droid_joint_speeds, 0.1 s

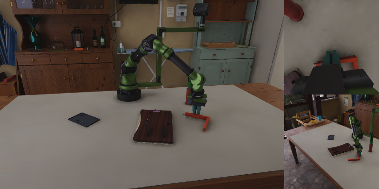R joints -21 51 29 83 -27 63 -113, 344 352 18, -19 15 -97, 59 81 1, 10. Camera 1257 -93 507, -92 14 -36, 15 99 0

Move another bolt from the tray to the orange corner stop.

[0.00, -0.04, 0.01, 0.00, 0.00, 0.05, -0.01, 0.89]
